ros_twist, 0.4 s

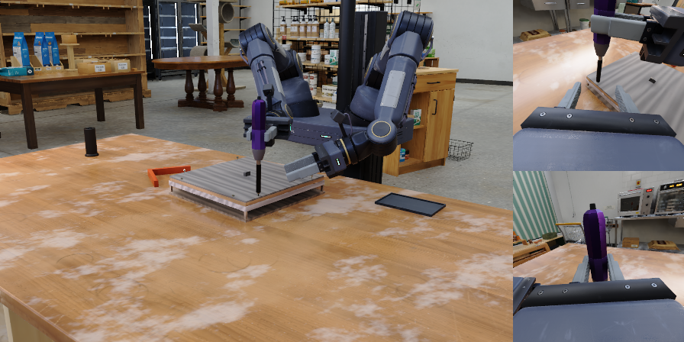R 710 215 197, 89 45 -2, 45 -89 1, 30. L 659 269 110, 61 -70 -36, -75 -66 0, 64. Base. Camera 1568 932 431, -74 -62 -27, -64 76 0

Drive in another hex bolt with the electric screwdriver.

right_twist: {linear: {x: 0.000, y: -0.003, z: -0.003}, angular: {x: 0.00, y: 0.00, z: 0.00}}
right_gripper: {position: 0.000}
left_twist: {linear: {x: 0.000, y: 0.000, z: 0.000}, angular: {x: 0.00, y: 0.00, z: 0.00}}
left_gripper: {position: 0.064}
cmd_vel: {linear: {x: 0.000, y: 0.000}, angular: {z: 0.000}}
